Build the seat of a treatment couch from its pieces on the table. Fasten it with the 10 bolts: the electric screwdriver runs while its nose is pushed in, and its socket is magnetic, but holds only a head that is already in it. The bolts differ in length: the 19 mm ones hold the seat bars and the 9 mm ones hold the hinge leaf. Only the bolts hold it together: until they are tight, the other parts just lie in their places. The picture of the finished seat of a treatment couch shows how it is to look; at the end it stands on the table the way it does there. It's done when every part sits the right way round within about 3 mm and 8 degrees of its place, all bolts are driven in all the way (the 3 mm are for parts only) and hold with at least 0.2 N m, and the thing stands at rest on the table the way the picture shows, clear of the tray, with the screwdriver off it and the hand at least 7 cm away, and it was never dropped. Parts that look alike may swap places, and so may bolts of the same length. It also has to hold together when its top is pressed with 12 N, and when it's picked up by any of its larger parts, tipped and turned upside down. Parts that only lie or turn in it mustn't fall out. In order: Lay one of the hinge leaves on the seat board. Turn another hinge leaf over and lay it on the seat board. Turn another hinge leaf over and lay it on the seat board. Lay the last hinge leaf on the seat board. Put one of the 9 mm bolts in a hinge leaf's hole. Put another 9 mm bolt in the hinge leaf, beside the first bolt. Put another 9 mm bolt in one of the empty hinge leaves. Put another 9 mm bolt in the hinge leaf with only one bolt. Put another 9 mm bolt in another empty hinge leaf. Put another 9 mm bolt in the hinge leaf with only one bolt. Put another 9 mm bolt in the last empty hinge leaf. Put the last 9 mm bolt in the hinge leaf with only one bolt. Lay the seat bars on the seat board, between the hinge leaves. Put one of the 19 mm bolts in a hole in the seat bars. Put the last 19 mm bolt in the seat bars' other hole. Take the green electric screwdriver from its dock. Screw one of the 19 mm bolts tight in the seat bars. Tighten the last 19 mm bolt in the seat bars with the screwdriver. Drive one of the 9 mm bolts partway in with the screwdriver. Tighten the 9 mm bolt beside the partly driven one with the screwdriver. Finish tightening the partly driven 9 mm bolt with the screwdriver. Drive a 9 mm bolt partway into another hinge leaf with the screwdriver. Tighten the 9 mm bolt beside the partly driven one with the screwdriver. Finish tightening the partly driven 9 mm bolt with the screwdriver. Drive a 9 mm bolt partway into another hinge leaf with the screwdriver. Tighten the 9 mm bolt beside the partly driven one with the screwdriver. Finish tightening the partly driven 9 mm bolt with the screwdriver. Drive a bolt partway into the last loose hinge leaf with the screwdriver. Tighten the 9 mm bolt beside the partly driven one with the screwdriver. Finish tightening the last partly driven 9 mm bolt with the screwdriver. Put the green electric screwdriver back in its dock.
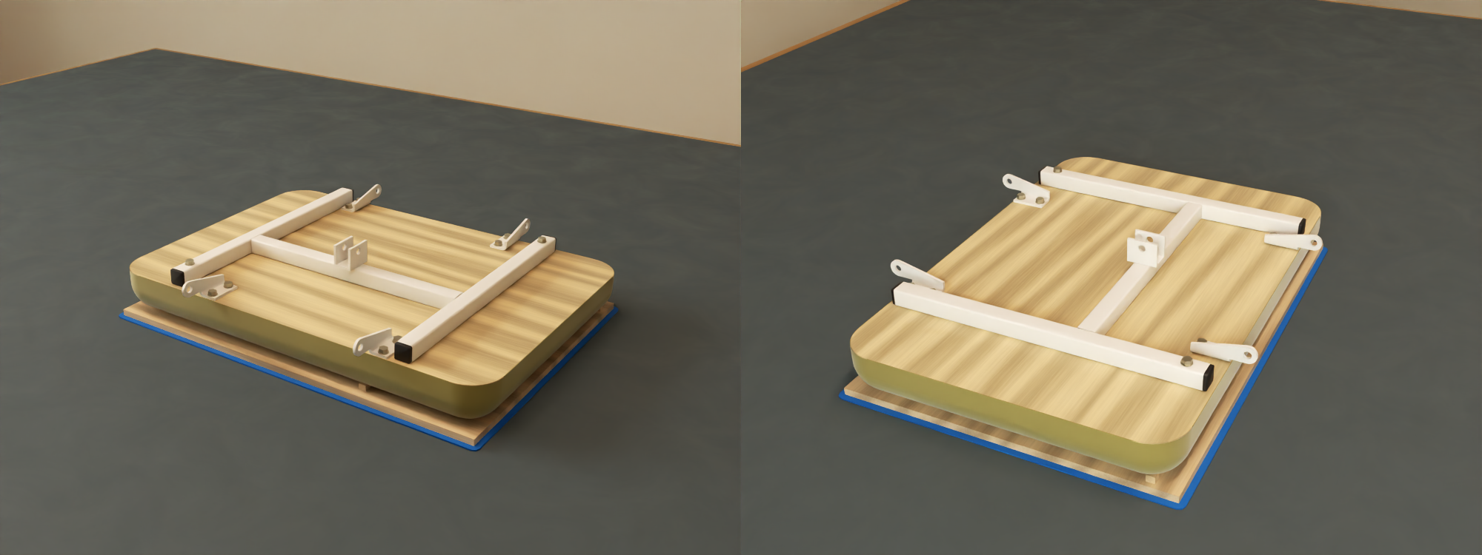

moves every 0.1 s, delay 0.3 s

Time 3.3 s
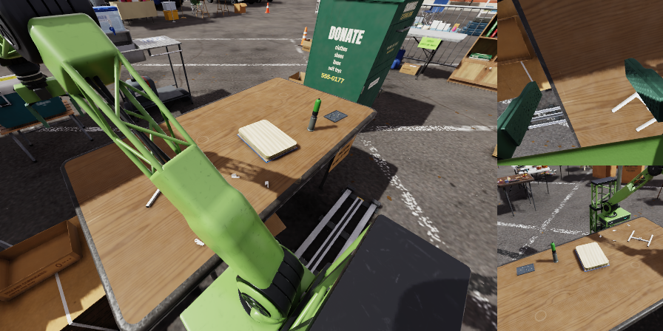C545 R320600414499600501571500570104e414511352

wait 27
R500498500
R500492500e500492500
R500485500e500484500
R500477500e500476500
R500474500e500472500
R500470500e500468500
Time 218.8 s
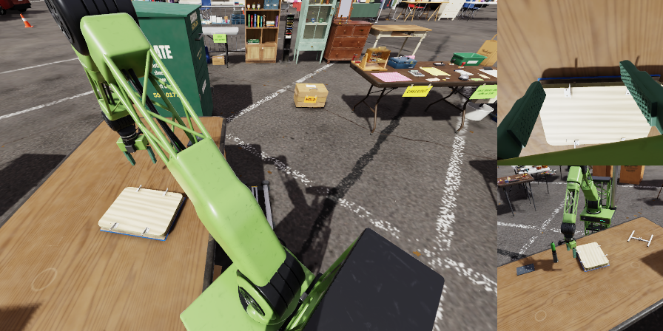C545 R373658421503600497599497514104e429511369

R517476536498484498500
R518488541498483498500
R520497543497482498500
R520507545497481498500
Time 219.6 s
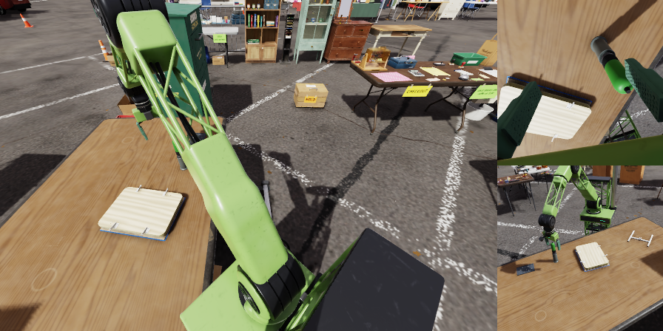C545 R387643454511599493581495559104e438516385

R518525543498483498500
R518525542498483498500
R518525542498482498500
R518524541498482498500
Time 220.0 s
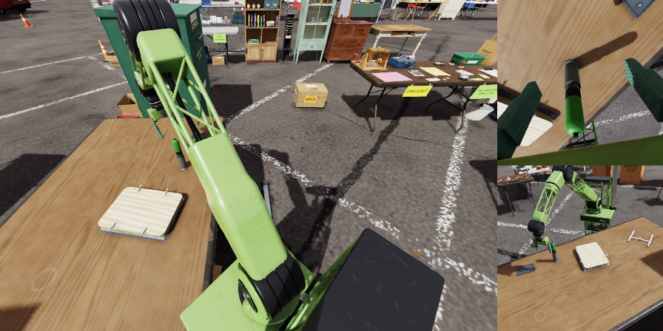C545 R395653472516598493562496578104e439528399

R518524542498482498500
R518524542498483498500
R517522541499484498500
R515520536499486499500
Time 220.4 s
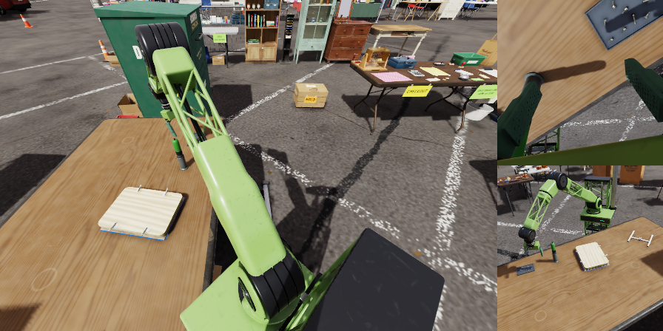C545 R403663490521598493539498592104e440542411

R512516528499488499500
R508511519499492499500
R504505510500496500500
R502502504501498500500
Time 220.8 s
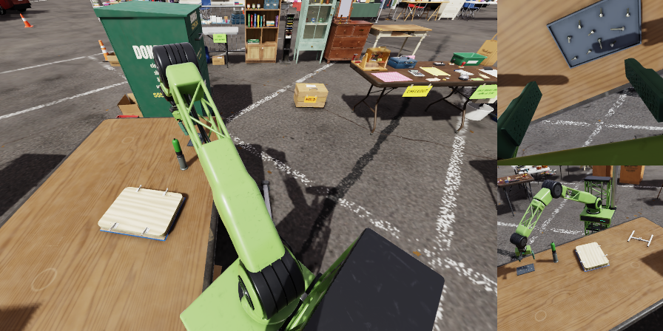C545 R409672507524597495518500598104e442555421

hold
hold
hold
R500500500
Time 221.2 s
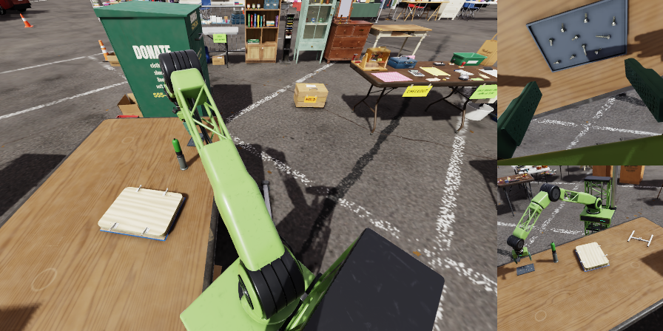C545 R411674511525597497511501599104e442557423

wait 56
B499500499
B493506491
B483516476
B471526460
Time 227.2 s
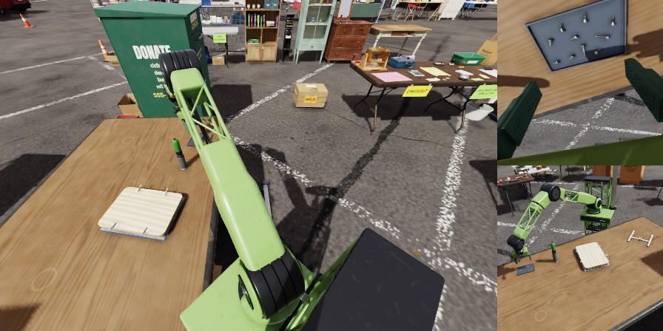C545 R411675511525597497511500599104e442557423

B462532449
B457534444
B456532444
B460526451
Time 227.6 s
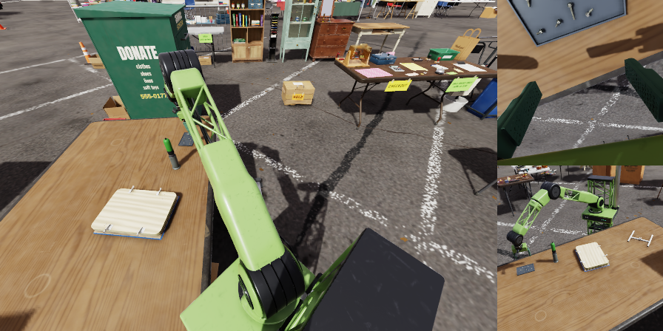C545 R411675511525597497512500599104e439557424

B470518463
B483510480
hold
hold
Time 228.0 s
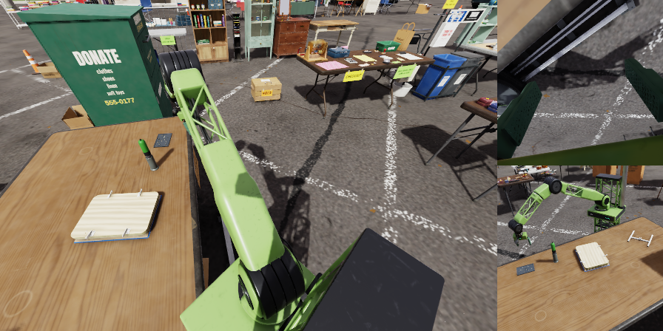C545 R411674511525597497512500599104e440557424

hold
hold
hold
hold
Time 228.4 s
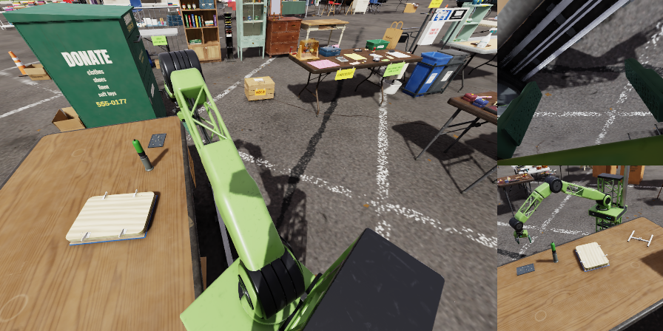C545 R411675511525597497511500599104e442557423

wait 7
R499500499499502500500
R497501496497505500500
R493503492495510500500
R488504487492517501460
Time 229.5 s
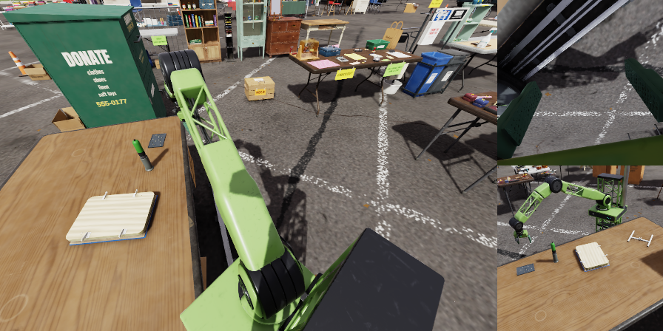C545 R411675511525597497512500599104e442557423

R482505483489524502460
R478506480486529502460
R473506479484531501460
R469506480483533502467
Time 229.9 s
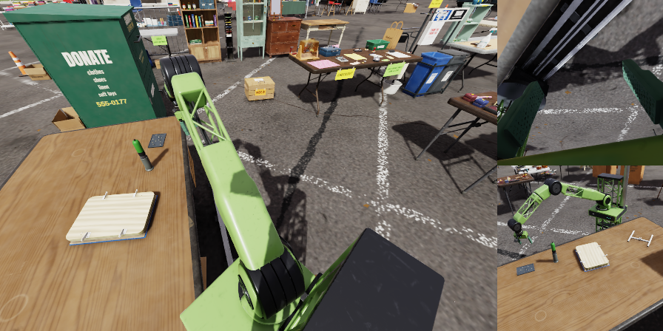C545 R406676506521596480536512593083e441564426

R466506483483534502500
R464504486483533502500
R461504489484533502500
R460504493484534502500
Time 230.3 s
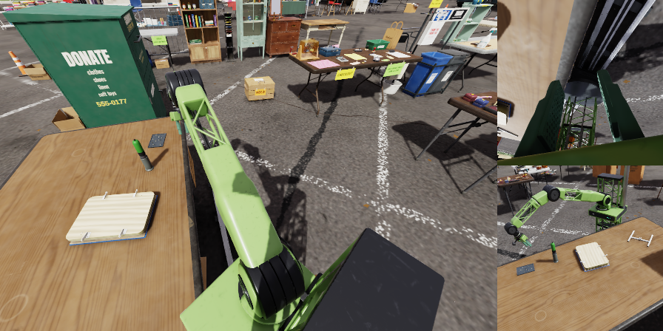C545 R396678498506590456569529567035e440574430

R460503498483534503500
R460504502483534503500
R459503506484534503500
R459503509484534502500
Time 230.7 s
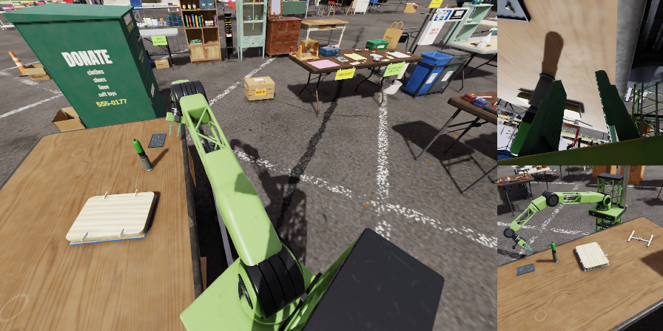C545 R379680493478577441590540519036e440586435

R459505513483534502500
R460504517484534503500
R462504521484534503500
R465504524484535502500
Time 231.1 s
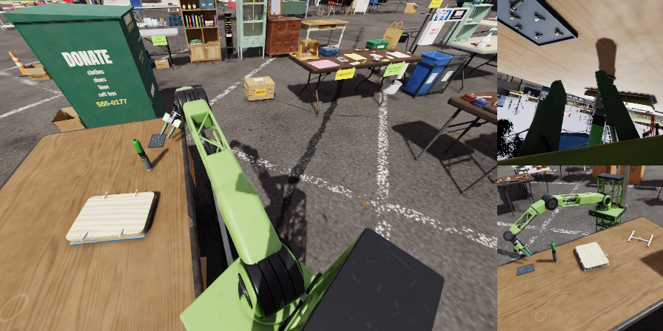C545 R360682496443560444582539459036e441596438

R468506527484535502500
R471504529485534502500
R475506531485534502500
R480507530486532501500
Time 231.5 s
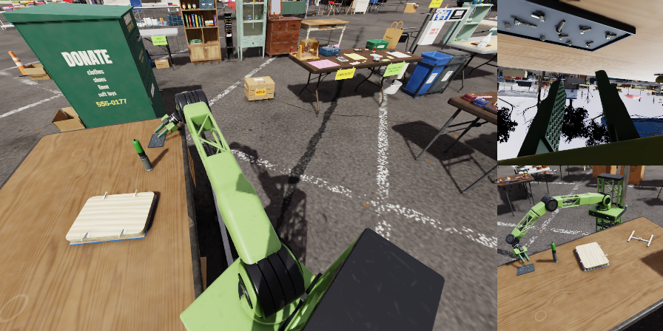C545 R344683506419548466550526417036e440597438

R485508527487528501500
R489510522490523501500
R493511515493516501500
R497507509497509500500
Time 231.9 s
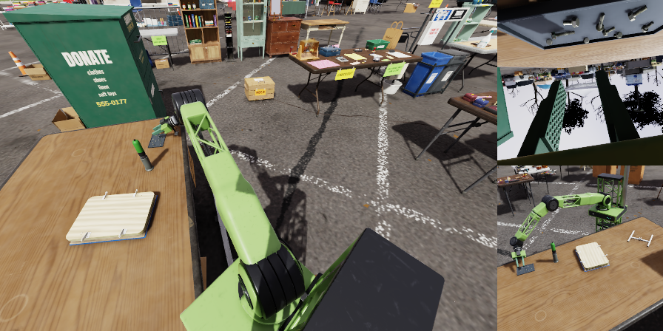C545 R335686518409542495509507401036e437596436

R499506505499504500500
R499502501500502500500
R500502500
hold
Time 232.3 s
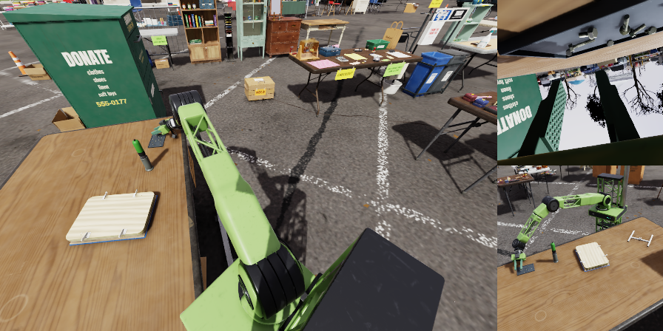C545 R333689522409541506494500400036e435597435

hold
hold
hold
hold
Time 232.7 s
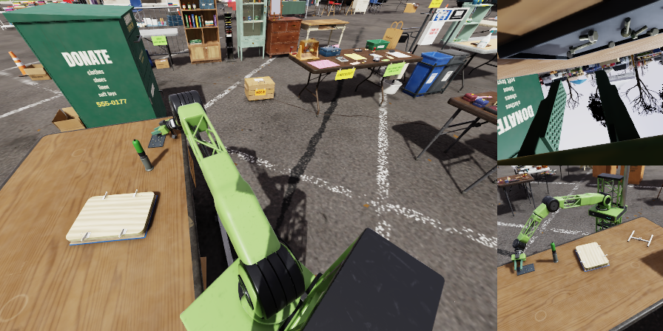C545 R332689522409541507492500400036e435597435

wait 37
R500501500500500500475
R500504500500499500500
R500508501
R500510501500499500500
R500509500
R500508500
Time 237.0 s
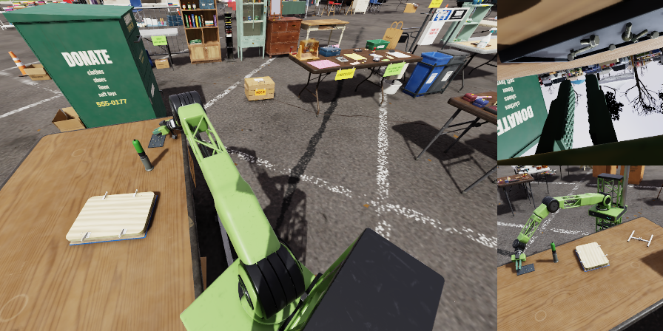C545 R332691522409541506493500400010e435598436

R500507501
R500507501
R500506500
R500504500
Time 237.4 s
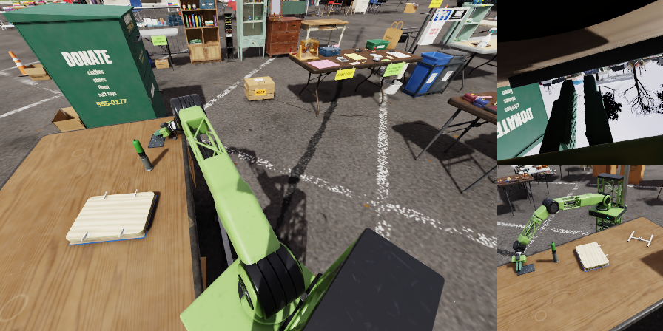C545 R333695522409541506494500400011e435602436

R500502500
hold
hold
hold
hold
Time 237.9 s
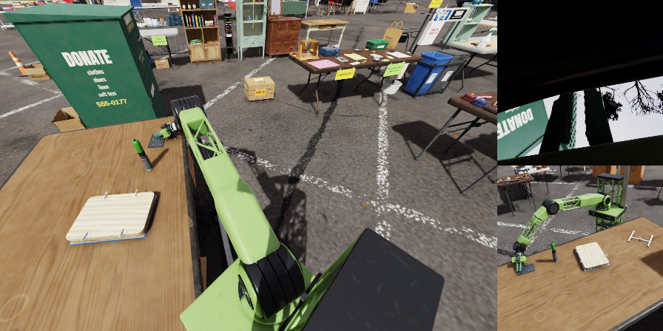C545 R332696522409541506494500400011e435604437

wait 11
R500502500500500500495
R500502500500500500495
R500502500500500499493
hold
hold
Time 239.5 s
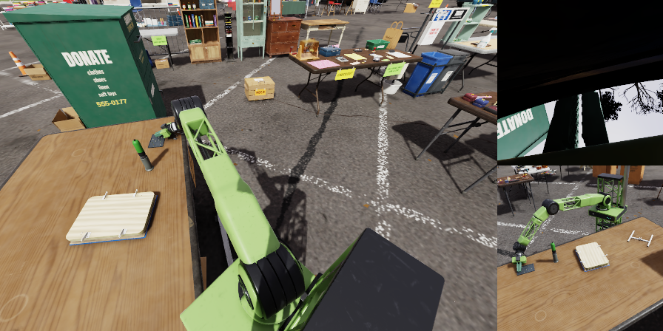C545 R332696522409541506494500400007e435604437

R500502500500500500500
hold
hold
hold
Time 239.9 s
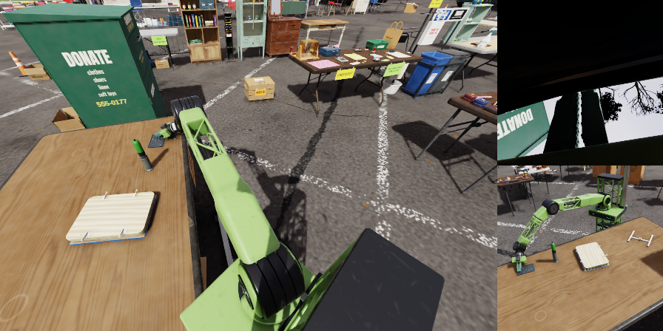C545 R332696522409541506494500400006e435604437

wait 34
R501501500
R501498500
R501495500
R500488497500500499500
R501483493500500498500
R502478485500499495500
